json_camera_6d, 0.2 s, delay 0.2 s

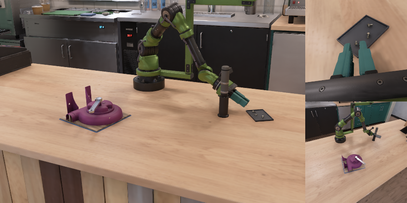R 402 4 1570, 75 60 -29, -55 31 -78, 16. Camera 614, -2 -93 -36
{"arm": {"position": [0.402, 0.004, 1.570], "rotation": [0.378, -0.740, -0.556, -0.547, 0.305, -0.779], "gripper": 0.016}}

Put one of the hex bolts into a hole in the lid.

{"arm": {"position": [0.408, 0.005, 1.568], "rotation": [0.371, -0.744, -0.556, -0.548, 0.308, -0.777], "gripper": 0.016}}
